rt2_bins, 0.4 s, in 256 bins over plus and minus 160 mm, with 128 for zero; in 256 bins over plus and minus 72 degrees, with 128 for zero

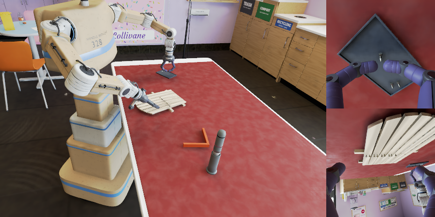R 392 -57 107, 24 72 -65, -87 45 18, 110, tips 0 -64 146, 0 63 147. L 359 533 32, 0 1 -100, -93 -37 0, 7, tips 0 12 130, 0 -12 131. Base. Camera 693 -1058 758, -18 81 -56, 97 25 6

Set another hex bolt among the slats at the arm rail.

0 128 128 128 128 128 128 33 128 128 128 128 128 128 128 128 110 128 128 128 240 128 128 128 128 128 128 128 128 128
